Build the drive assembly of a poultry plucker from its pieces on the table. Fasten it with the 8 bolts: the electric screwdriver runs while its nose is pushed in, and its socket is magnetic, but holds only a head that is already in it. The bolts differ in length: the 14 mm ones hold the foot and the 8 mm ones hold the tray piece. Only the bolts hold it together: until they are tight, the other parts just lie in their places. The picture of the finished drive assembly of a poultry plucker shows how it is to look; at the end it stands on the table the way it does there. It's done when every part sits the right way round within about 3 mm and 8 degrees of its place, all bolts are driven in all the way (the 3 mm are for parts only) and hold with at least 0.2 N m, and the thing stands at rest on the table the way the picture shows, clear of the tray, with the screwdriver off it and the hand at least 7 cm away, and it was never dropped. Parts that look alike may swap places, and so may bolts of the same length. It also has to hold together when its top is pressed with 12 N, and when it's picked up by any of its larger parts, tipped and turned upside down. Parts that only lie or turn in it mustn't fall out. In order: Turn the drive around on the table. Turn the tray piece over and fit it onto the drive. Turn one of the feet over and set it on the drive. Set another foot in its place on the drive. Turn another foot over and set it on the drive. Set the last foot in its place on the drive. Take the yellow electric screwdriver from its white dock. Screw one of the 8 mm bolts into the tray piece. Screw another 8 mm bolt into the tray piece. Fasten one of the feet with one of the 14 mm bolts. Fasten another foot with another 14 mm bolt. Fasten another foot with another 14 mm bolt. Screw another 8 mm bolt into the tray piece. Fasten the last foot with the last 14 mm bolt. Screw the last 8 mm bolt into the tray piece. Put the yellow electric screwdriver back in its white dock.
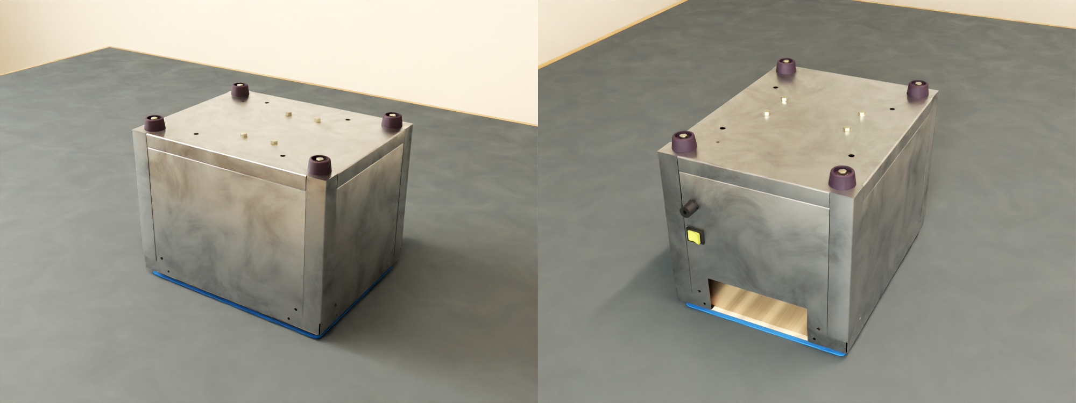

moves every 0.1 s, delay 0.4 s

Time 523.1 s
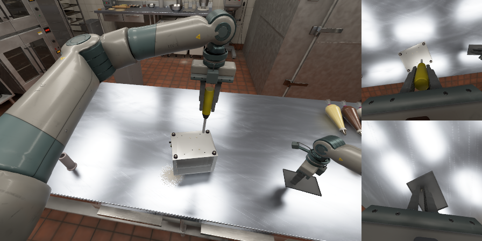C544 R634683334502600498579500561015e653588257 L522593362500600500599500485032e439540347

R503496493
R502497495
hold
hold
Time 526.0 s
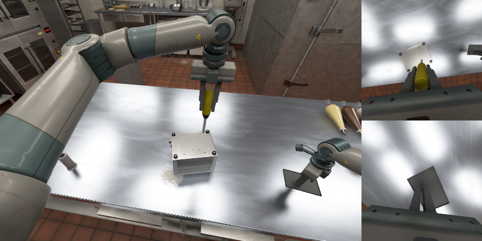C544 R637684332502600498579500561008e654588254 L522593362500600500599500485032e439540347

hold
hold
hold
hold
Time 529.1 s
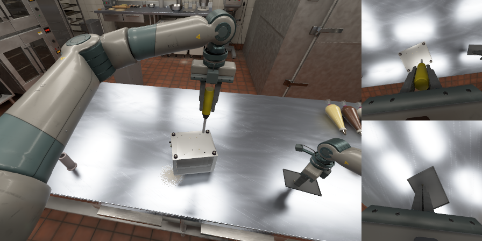C544 R636682332502600499580500561002e655587254 L522593362500600500599500485032e439540347

R437474518512489520500
R433474519513488521500
R432473518513488522500
R430473518514488523500
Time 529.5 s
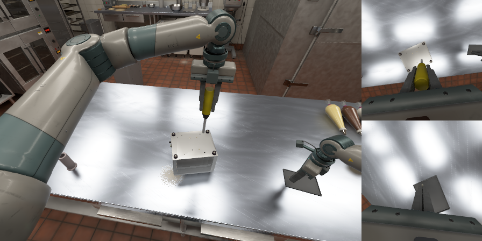C544 R624676335489599505575505566002e655586253 L522593362500600500599500485032e439540347

R429473518514488523500
R429474518514488523500
R431473519513489522500
R432473519513489522500e486521515
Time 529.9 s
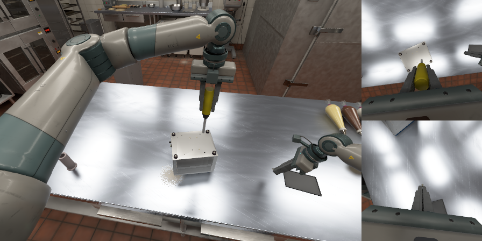C544 R603668341464592516563511577002e655588252 L522593362500600500599500485032e439540347

R432473520513488522500
R433473519513488522500
R433473518513488522500
R434473516513489522500
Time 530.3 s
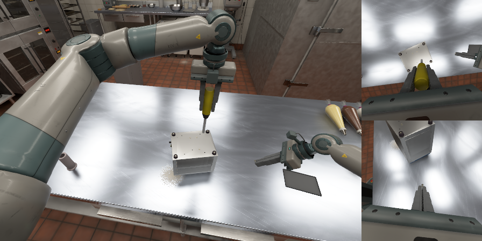C544 R580659347440577522549514586002e652593255 L522593362500600500599500485032e439540347

R435474515514489522500 L499499499
R437473515513489522500 L501500498
R438474514513489521500 L503503498
R443477513511491518500 L506506498
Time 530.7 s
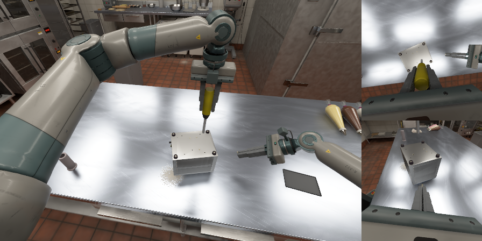C544 R559651353421557522533511594002e645603261 L522593362500600500599500485032e439540347

R449481510509493514500 L509509498
R461487508506496510500 L509510497
R471492504 L508510496
R482496502 L506509496
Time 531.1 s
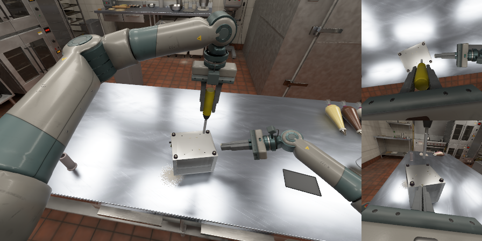C544 R539644358408534517520504598002e633615268 L523595362500600500599500485032e440541347

R489497500 L504507497
L502505498
L500503499
hold
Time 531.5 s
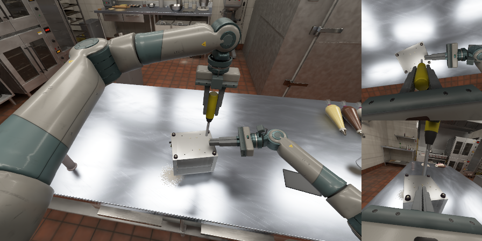C544 R529641360404525515516500599002e626620272 L526598361500600500599500485032e443543347

hold
R499499499500499500500
hold
hold
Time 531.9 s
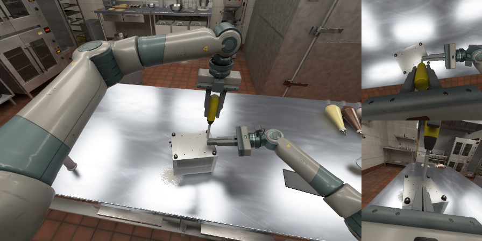C544 R528640361404525515516500599002e626620272 L527600361500600500599500485032e444544348

hold
hold
hold
hold
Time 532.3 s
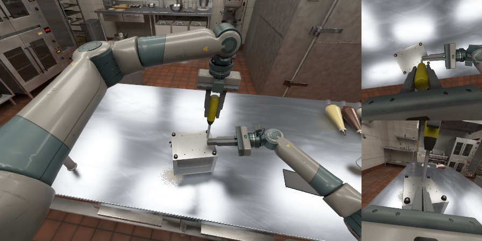C544 R528640361404525515515500599002e625620272 L527600361500600500599500485032e444544348

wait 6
L499499499
L499502499
L500505499
L500506499
L499505499
L499504499
L498502499500502499500
L499501500500509499500
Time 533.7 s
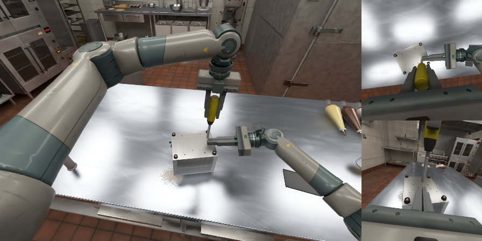C544 R528640361404525515515501599002e625620273 L527602361500600500599500485032e444545348

L498501500500516500500
L498501500500521500500
L497501499501522500500
L498500498501523500500
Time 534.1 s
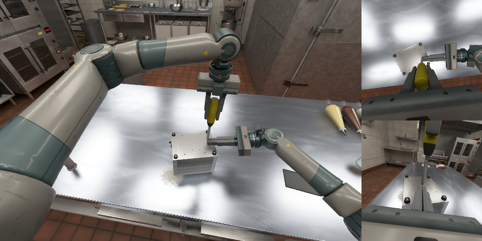C544 R528640361404525515515501599002e625620272 L527604361500600500599500484032e444546348

L498499497501523500500
L500499497501523500500
L501499498500523500500
L501499500500524500500
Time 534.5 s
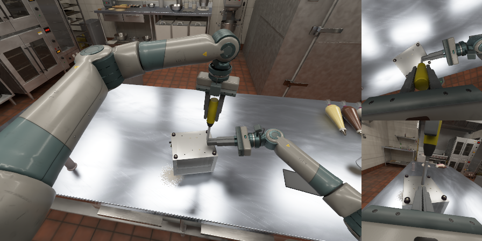C544 R528641361404525515515501599002e625620273 L527604361501600500593499463032e443547348

L500499500500519500500
L498499500500506499500
R498498499 L497500499500489499500
L498499499500471499500
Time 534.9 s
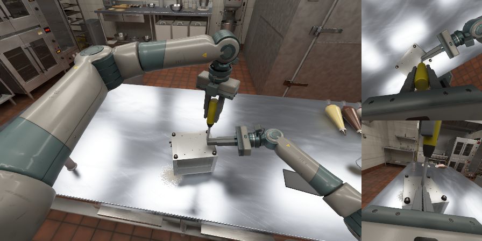C544 R528640361404525515515500599001e626620273 L527604361500600500580500440032e444547348

L498499499500458500500
L499499499500451500500
L499500499501448500500
L499500499501448500500
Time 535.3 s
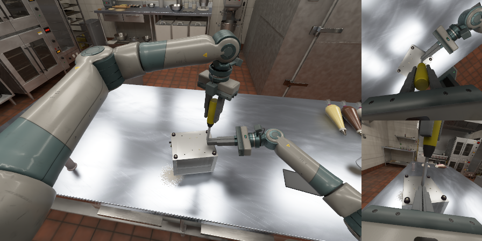C544 R528641361404525515515501599001e625620273 L527604361501600500578499437032e444547348

L499499499501447500500
L499499499500447500500
L499499499500452500500
L499499499500467500500
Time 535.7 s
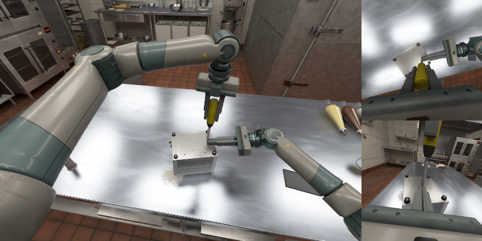C544 R528641361404525515515501599001e625620273 L527605361500600500599500486032e444547348

hold
hold
hold
hold
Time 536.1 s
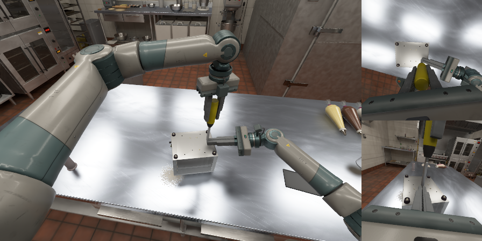C544 R528640361404525514515501599001e625620273 L527605361500600500591500541032e444546348

hold
L499499499500502499500
L499499499500512499500
L499498499501524499500
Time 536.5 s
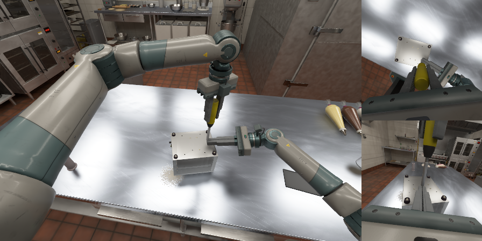C544 R528640361404525515515501599001e625620273 L527605361500600500587500549032e444546348

L499498499501533500500
L499498499501537500500
L499498499500539500500
L499498499500537499500
L498498499500527499500
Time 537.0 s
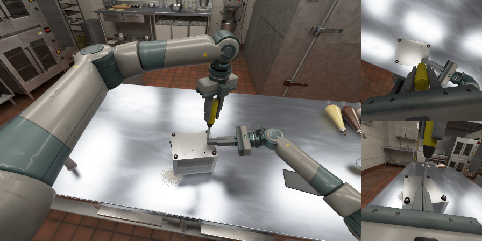C544 R528640361404525515515501599001e626620273 L527605361500600500594500535032e444546348

hold
hold
L499498499
hold
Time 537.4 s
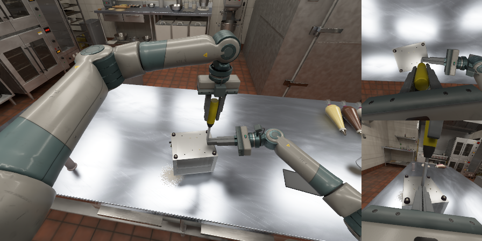C544 R528640361404525515515501599001e625620273 L527605361500600500600500494032e444547348

hold
hold
R499499499500500500514
R499499499500500500507
